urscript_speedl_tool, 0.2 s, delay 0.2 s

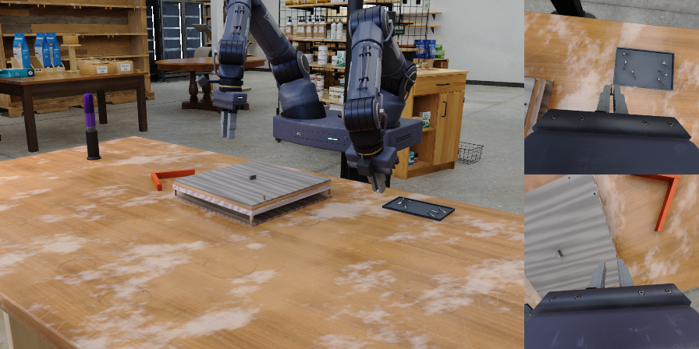R -97 284 1422, -7 100 -7, -55 2 83, 21. L 285 369 1194, 31 86 41, 78 2 -63, 6. Base. Camera 431, 0 27 96, 100 0 0

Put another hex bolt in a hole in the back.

speedl(in_tool([0.000, 0.000, 0.000, 0.00, 0.00, 0.00]), a=5) # right
rq_move(205) # right
speedl(in_tool([-0.112, -0.115, -0.069, 0.03, -0.70, 0.07]), a=5) # left
rq_move(255) # left
set_base([0.000, 0.000, 0.00])
